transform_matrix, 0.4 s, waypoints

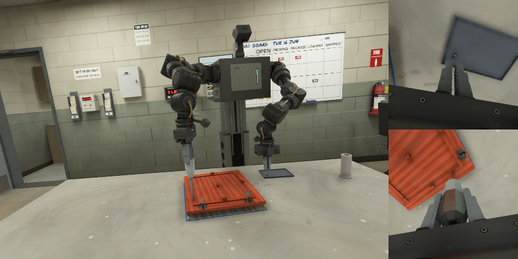R 598 -492 211, 1 1 -100, 89 -46 0, 34. L 454 -73 52, 0 0 -100, 16 99 0, 6. Base. Camera 1255 -586 428, -97 18 -16, 20 98 -9
right matrix: 0.460 0.888 0.008 0.598 0.888 -0.460 0.009 -0.492 0.012 0.003 -1.000 0.211; gripper: 0.034
left matrix: -0.986 0.164 -0.002 0.454 0.164 0.986 -0.004 -0.073 0.002 -0.004 -1.000 0.052; gripper: 0.006
base: 0.000 0.000 0.000

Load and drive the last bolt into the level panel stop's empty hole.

right matrix: 0.460 0.888 0.008 0.598 0.888 -0.460 0.008 -0.492 0.011 0.003 -1.000 0.208; gripper: 0.024
left matrix: -0.986 0.164 -0.003 0.454 0.164 0.986 -0.003 -0.073 0.002 -0.004 -1.000 0.052; gripper: 0.008
